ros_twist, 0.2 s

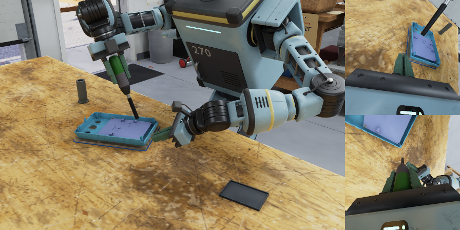R 582 26 253, -11 36 -93, -94 27 22, 34. L 560 158 88, 36 -80 -49, -84 -50 20, 3. Base. Camera 1156 832 597, -63 -64 -44, -71 71 -1

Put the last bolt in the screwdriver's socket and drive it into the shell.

right_twist: {linear: {x: 0.031, y: 0.101, z: -0.010}, angular: {x: 0.19, y: -0.04, z: 0.44}}
right_gripper: {position: 0.024}
left_twist: {linear: {x: 0.012, y: -0.082, z: 0.008}, angular: {x: 0.05, y: -0.74, z: -0.59}}
left_gripper: {position: 0.000}
cmd_vel: {linear: {x: 0.000, y: 0.000}, angular: {z: 0.00}}
